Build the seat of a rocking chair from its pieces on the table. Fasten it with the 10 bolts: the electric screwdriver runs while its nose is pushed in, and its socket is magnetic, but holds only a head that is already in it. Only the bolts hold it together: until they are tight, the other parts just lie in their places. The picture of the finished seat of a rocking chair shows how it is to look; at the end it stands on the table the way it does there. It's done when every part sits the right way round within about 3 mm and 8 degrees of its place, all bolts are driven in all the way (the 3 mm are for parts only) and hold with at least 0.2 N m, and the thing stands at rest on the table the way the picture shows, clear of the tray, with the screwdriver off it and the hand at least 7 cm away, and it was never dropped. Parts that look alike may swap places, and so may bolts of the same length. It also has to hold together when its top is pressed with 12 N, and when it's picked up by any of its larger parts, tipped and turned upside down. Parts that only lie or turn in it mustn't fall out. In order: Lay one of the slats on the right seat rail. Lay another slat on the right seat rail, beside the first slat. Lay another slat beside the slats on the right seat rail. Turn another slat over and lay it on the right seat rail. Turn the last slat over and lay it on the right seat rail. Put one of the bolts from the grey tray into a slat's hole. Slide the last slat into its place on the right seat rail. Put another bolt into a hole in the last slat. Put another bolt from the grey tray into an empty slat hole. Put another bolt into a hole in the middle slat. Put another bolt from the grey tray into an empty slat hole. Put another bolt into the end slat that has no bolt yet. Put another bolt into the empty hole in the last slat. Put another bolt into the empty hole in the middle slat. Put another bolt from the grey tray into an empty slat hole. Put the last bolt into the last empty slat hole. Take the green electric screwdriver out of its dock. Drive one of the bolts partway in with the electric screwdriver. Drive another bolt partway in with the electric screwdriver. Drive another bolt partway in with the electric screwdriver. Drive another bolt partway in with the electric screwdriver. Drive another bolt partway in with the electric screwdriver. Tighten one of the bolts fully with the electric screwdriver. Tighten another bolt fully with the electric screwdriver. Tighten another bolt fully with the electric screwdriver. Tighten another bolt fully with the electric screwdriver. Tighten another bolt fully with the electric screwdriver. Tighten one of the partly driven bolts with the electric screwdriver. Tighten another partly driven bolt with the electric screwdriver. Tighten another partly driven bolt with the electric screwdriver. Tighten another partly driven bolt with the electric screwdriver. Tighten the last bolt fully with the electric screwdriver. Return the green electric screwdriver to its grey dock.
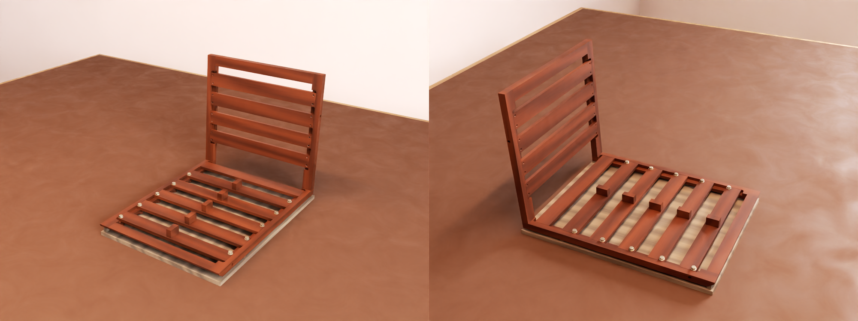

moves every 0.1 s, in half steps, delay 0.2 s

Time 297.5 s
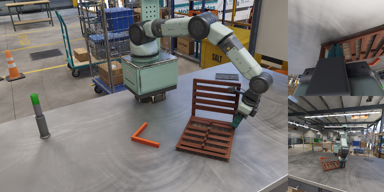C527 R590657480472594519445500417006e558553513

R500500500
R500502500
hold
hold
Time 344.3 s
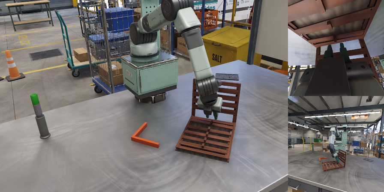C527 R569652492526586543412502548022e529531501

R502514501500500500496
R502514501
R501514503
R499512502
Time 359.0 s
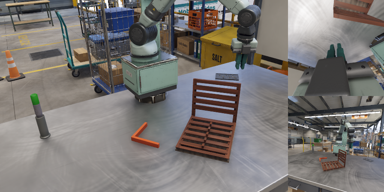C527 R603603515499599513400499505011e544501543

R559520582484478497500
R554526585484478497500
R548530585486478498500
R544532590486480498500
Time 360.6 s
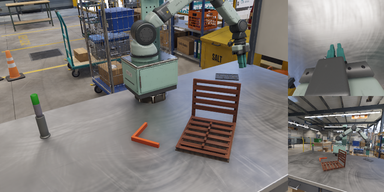C527 R636633591515596474415499447011e568520597

R502552591492484491500
R499550588492482493500
R497548581492484493500
R495544568494488492500
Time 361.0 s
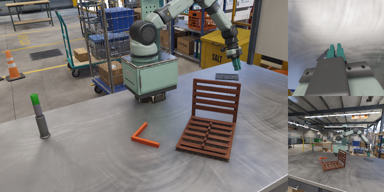C527 R637644611524593470423499436011e568530614

R492542556494488494500
R494536544496490494500
R495528528
R497518516499498497500
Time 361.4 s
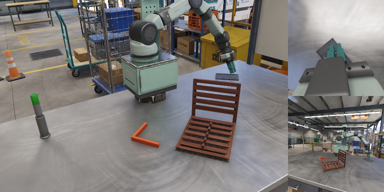C527 R636654625531590468430499429011e565540627

R498508506
R499504502500498500500
hold
hold
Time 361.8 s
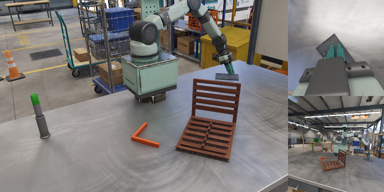C527 R635657628533589468431500428011e563545631

hold
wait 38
Re509496484
Re520492471
Re522492465
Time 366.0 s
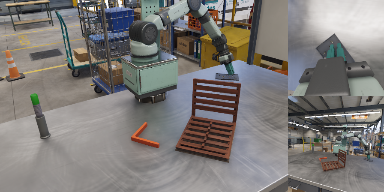C527 R635657628533589468431500427011e563544631

Re522496465
Re522496463
R500500500e523498461
R500500500498500499500e519502468
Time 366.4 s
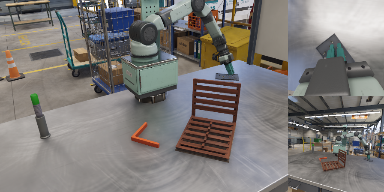C527 R635657628533589468431500427011e568543624

R498502499494500494500
R496504501491500489500
R495504503486500485500
R497504501484500484500
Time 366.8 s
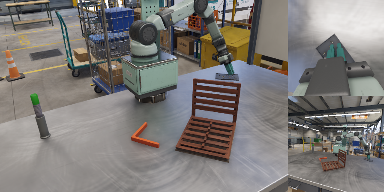C527 R635657628536587466431500427011e571543620

R499504502484500484500
R499504502483500482500
R497504501483500482500e479528539
R497504501484500484500
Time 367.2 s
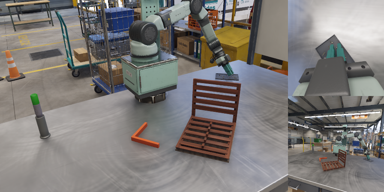C527 R635658629546577456431500427011e565547630

R499506502486500485500e491528520
R499506502486498485500e496528511
R498508499490498491500
R497508501496500494500e501516503
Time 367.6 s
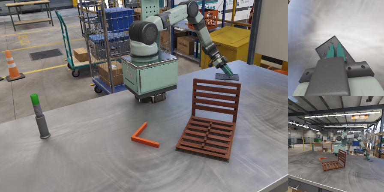C527 R634659629555566448431500427011e561553637

R500508500
R500506500498500499500
R500504500
R500504500
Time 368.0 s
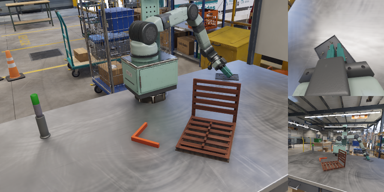C527 R634661629557562446431500427011e562557637

R500504500
hold
R499502502
R500502500
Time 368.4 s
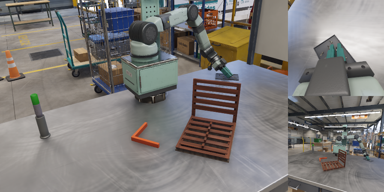C527 R634662629557561446432499427011e562558637

R500504500
hold
R500500500
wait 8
R500502500500500500496
hold
hold
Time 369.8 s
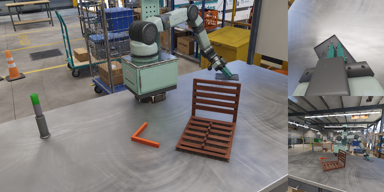C527 R634662629557561446432499427011e562558637

R498502499500500500497
hold
hold
hold
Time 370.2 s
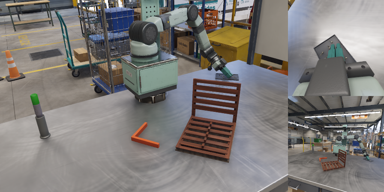C527 R634662629558561446432499427006e562558638

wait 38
R500498500
R501486498
R501470492500504500500
R502456475502510501500
R502446454502516501500
R500440435504522501500
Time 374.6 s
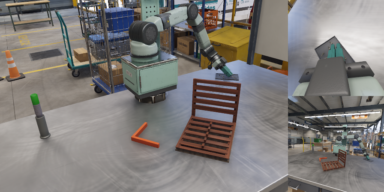C527 R634659628557561445431499428006e562555637

R498440422504526501500
R497444413504530501500
R496446408503532503500
R495448406504532501500
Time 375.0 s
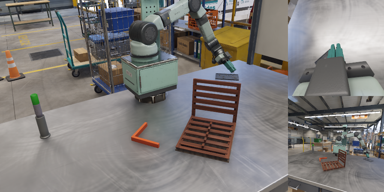C527 R634646615548563439421501439006e564543630

R490446400504534501500
R485450405504534501500
R480452405504534499500
R476454406503534499500
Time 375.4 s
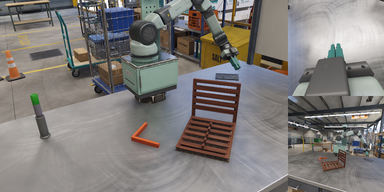C527 R633635595531566431408501460006e567532618

R471456409503536499500
R468458410504536499500
R464460410504536499500
R458462411503536499500
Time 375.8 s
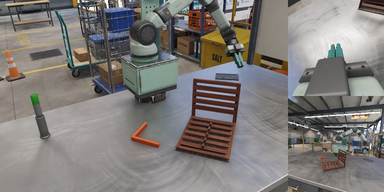C527 R628624574513567427401503485006e567523607

R452464413503538497500e493468443
R452464415505538497500
R450464414505538497500
R445466417504538495500
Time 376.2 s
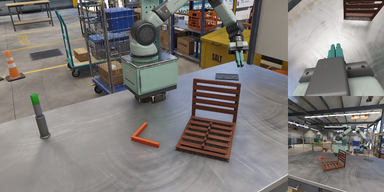C527 R619616555494570429401505513006e566516595

R439470421504540495500
R437472427504540495500
R436472427504540493500
R429474427504542493500
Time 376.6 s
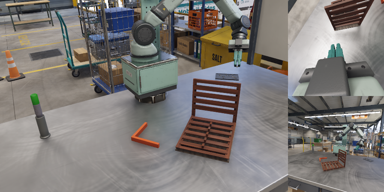C527 R606609537476573436409507541006e562509584

R423476427502542492500
R422482435503542490500
R419488440504544489500
R414492443504546487500
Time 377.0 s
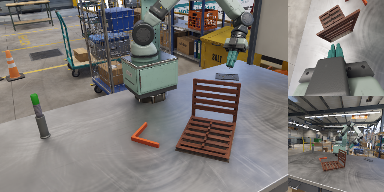C527 R591603521462576448427510567006e557503574

R409498450505546485500
R409502458503546484500
R407508462504548482500
R412514467504548480500
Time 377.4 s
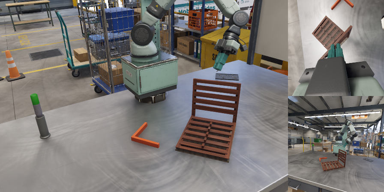C527 R572601508455582465455514588006e550498564

R412522472504550476500
R417534477502546473500
R426548482501544471500
R439564488500540466500
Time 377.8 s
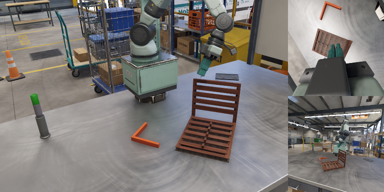C527 R552605501459590483493515599006e541494556

R454578493498534461500
R470588495497526459500
R483592494497520459500
R497590497497514463500
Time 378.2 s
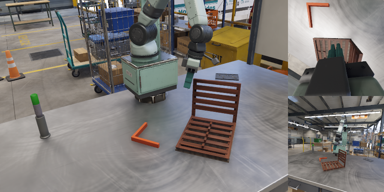C527 R539619498480598493527512596006e534494545

R505586497496508467500
R511582497495504469500
R515576499497500472500
R517566499497500478500
